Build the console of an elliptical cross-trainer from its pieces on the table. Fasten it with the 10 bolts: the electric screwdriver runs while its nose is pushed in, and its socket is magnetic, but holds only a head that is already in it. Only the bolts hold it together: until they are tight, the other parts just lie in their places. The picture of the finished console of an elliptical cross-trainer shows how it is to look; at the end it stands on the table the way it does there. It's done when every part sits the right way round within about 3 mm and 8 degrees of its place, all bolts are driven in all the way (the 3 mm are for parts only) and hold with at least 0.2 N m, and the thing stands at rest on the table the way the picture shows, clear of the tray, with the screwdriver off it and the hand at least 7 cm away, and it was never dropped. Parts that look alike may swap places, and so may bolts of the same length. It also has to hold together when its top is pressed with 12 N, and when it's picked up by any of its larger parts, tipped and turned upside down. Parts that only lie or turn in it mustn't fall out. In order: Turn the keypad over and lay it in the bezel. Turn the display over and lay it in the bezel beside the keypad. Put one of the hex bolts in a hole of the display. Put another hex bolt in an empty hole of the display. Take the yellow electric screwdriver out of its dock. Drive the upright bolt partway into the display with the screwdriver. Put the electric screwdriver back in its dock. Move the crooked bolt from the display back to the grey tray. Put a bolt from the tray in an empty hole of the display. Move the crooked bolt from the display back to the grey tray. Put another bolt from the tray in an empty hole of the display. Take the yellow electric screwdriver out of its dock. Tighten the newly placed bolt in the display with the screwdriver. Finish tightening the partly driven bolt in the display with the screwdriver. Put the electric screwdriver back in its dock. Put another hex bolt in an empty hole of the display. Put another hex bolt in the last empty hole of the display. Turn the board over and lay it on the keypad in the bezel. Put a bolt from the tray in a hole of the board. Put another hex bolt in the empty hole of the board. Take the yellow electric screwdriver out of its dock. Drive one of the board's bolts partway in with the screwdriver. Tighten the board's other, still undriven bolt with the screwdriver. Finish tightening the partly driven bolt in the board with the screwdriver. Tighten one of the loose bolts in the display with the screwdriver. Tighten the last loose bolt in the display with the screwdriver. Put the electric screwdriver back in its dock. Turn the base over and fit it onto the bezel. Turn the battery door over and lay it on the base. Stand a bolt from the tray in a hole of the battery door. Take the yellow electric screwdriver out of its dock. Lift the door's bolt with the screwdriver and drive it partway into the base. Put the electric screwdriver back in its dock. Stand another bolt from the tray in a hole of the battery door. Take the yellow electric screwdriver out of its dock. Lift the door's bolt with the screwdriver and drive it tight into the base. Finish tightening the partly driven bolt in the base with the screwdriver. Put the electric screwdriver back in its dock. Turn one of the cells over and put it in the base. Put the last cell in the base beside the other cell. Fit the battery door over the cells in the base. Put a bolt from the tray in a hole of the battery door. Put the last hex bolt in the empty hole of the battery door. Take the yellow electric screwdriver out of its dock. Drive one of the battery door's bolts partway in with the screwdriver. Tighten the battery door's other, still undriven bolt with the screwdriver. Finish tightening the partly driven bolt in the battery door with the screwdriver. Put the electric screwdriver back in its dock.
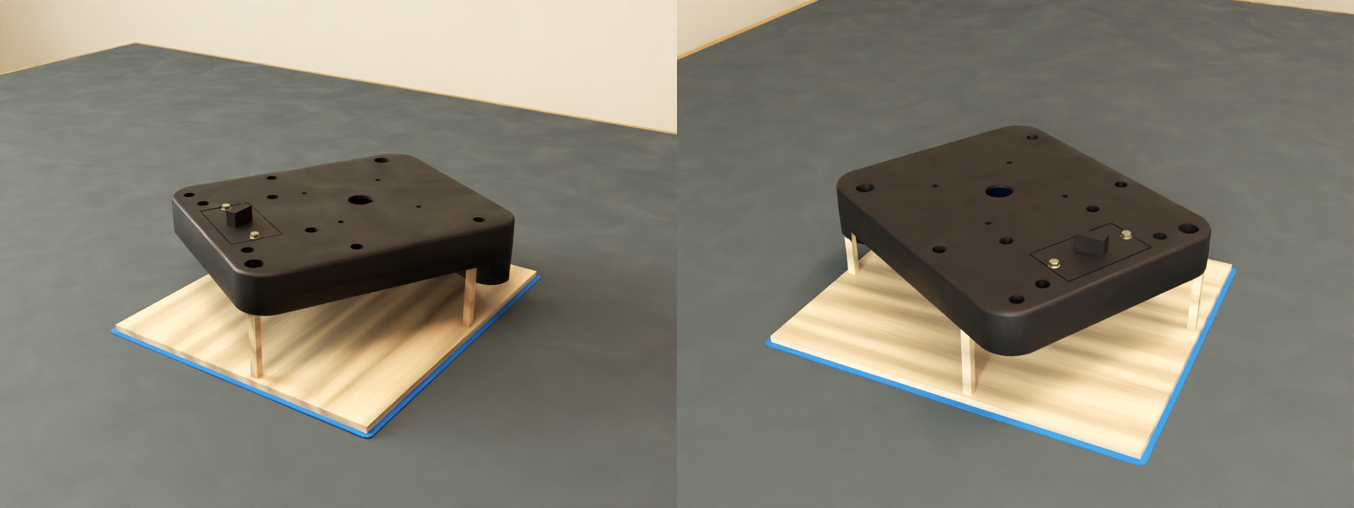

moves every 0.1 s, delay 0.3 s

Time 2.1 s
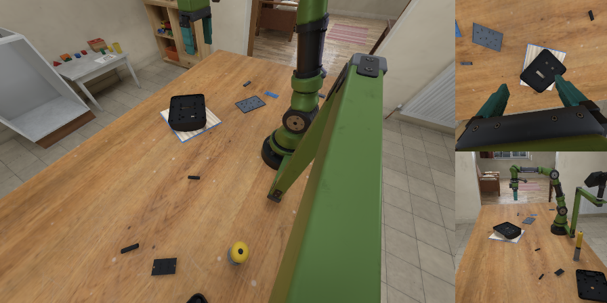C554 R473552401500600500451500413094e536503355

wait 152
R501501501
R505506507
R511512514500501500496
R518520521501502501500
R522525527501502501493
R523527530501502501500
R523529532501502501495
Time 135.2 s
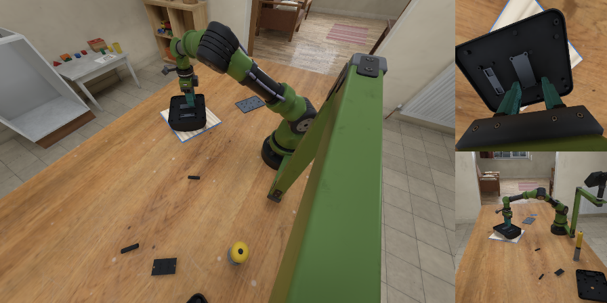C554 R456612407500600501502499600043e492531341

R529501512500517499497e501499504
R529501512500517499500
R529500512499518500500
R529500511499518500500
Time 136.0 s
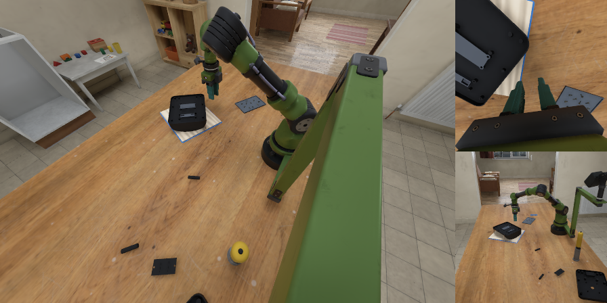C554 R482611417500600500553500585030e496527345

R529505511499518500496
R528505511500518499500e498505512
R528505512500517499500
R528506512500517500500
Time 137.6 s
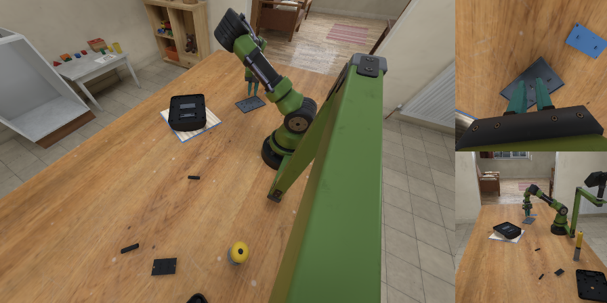C554 R532622437500600495600500495022e500534376

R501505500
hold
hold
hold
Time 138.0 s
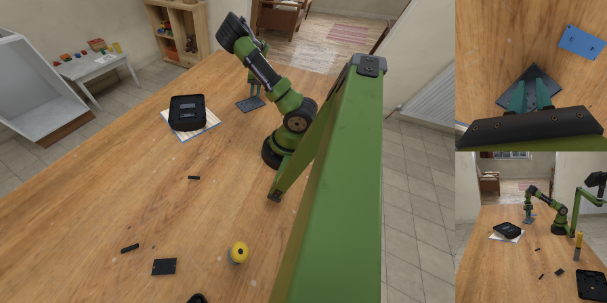C554 R535626438500600495599500489022e500536379

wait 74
R500499499500499500500
R500494497499494501500
R500489495497489501500
R501487493497485500500
R501489492497483500500
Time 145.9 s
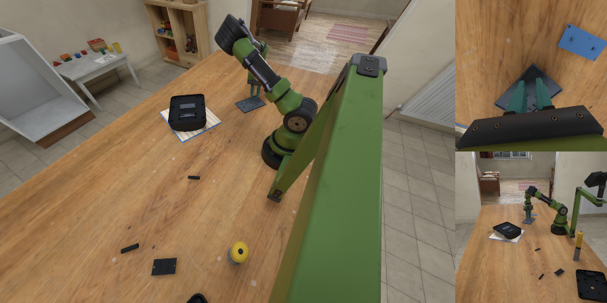C554 R535626438500600495599499490022e500537379

R500492492497483501500
R500494494498483501500
R501496494499483501500
R501497494499483501500
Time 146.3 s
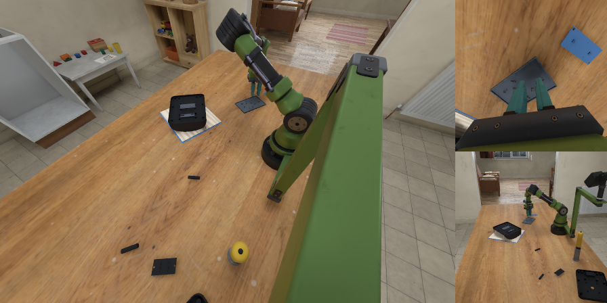C554 R535621435501600491599500511022e501533377

R501498494499483501500
R501499495500483501500
R501500496501483501500e497499495
R501501496501483501500
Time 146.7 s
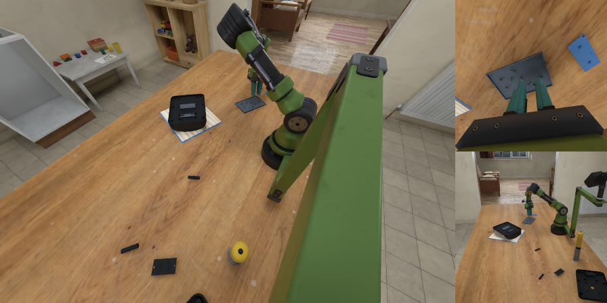C554 R536619432502599489593502536022e502531375

R501502496501483501500
R501503497501483501500
R501505497502483500500
R500507497503484500500
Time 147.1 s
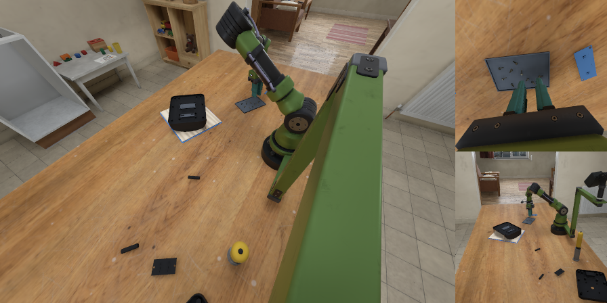C554 R536619430503600491580503559022e502530373

R500509496502485501500
R501510496502487501500
R501509497502492500500
R500508499501496500500
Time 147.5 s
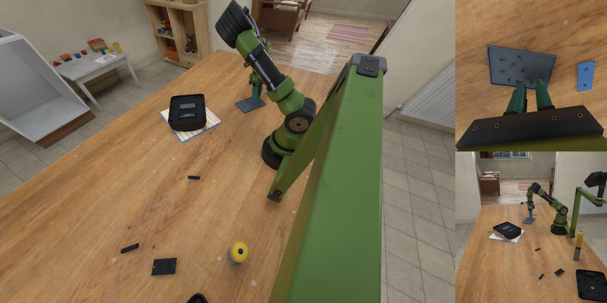C554 R536621429504600495563501578022e501529370

R500506499
R500504500
R500503500
R500501500
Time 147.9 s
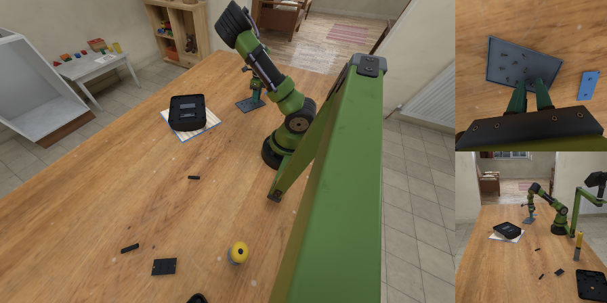C554 R536625428504600498551500586022e501529370

hold
hold
hold
hold
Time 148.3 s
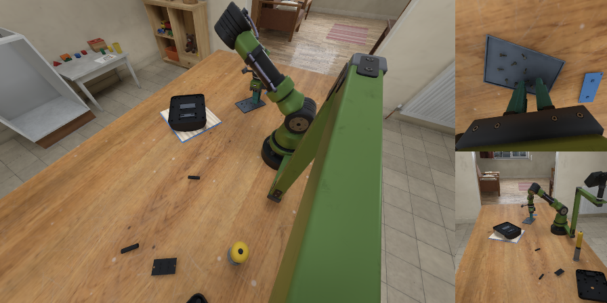C554 R537627428504600498551500586022e501530371

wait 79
R499498500499497502500
R497495500498493506500
R495493501497489508500
R494492501496487510500
R495493500495486511500
R495493500496485511500
